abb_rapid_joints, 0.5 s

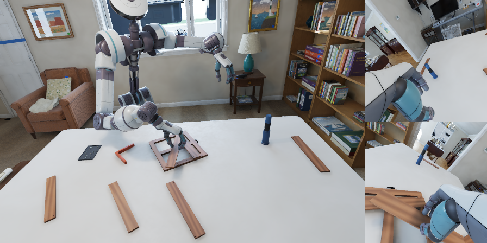R joints 34 26 -9 105 42 -79 -17, 685 -233 96, 1 1 -100, 82 57 2, 24, tips 21 39 152, 30 81 153, 6 86 154. L joints 84 62 -63 123 53 -80 57, 660 245 335, 0 0 -100, -100 1 0, 45, tips 21 -25 153, 30 -91 155, 6 -91 154. Torso joints 515. Base. Camera 1423 -792 760, -66 57 -49, 68 72 -9
T_ROB_R: MoveAbsJ [33.8,25.8,-9.2,104.9,41.7,-78.7,-17.2], vmax, fine, tool0;
T_ROB_R: g_MoveTo 24.2;
T_ROB_R: Set_thumb [21.3,38.7,151.7];
T_ROB_R: Set_index [30.2,80.8,153.4];
T_ROB_R: Set_middle [5.6,85.8,154.2];
T_ROB_L: MoveAbsJ [84.4,61.7,-63.2,122.9,52.9,-80.3,57.2], vmax, fine, tool0;
T_ROB_L: g_MoveTo 45.1;
T_ROB_L: Set_thumb [21.0,-25.2,153.4];
T_ROB_L: Set_index [29.7,-90.7,154.6];
T_ROB_L: Set_middle [6.0,-90.7,154.2];
Set_torso [515.3];
Set_base [0.0,0.0,0.0];

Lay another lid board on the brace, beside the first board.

T_ROB_R: MoveAbsJ [34.3,27.1,-13.3,104.1,54.1,-80.5,-33.6], vmax, fine, tool0;
T_ROB_R: g_MoveTo 9.6;
T_ROB_R: Set_thumb [24.3,62.5,142.8];
T_ROB_R: Set_index [29.8,66.3,148.6];
T_ROB_R: Set_middle [5.7,76.5,151.0];
T_ROB_L: g_MoveTo 45.6;
T_ROB_L: Set_thumb [20.9,-24.6,153.3];
T_ROB_L: Set_index [29.7,-90.9,154.6];
T_ROB_L: Set_middle [6.0,-90.9,154.2];
Set_base [0.1,0.1,0.0];
